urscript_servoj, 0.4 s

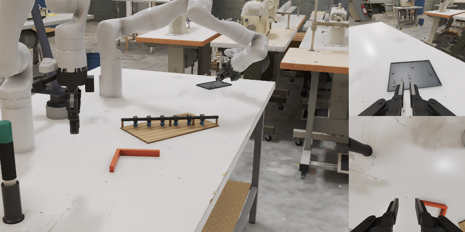R joints 3 15 37 121 -12 48 68, 349 -481 931, 0 -1 -100, -45 89 -1, 34. L joints 8 73 44 65 3 80 -121, 485 606 817, -62 52 -59, 64 77 1, 11. Camera 946 -1485 1326, -30 90 -31, 95 32 1
servoj([0.0481, 0.2532, 0.6462, 2.1153, -0.2046, 0.8297, 1.1910]) # right
rq_move(153) # right
servoj([0.1369, 1.2789, 0.7597, 1.1320, 0.0610, 1.4046, -2.1196]) # left
rq_move(221) # left

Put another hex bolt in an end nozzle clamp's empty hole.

servoj([0.0104, 1.3925, 0.7706, 0.9041, 0.0190, 1.6098, -2.1632]) # left
